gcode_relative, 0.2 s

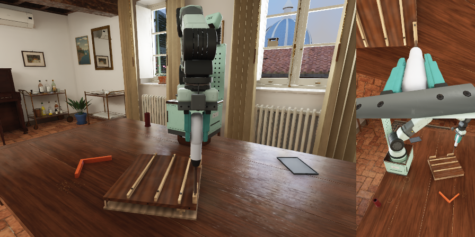R 511 301 239, -1 -2 -100, -54 84 -1, 34. Camera 928 534 406, -80 -55 -24, -57 82 -1

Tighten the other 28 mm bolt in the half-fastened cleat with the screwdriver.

G91 G1 X0.0 Y-0.5 Z-1.5 A0.0 B0.0 C0.0 S0.1
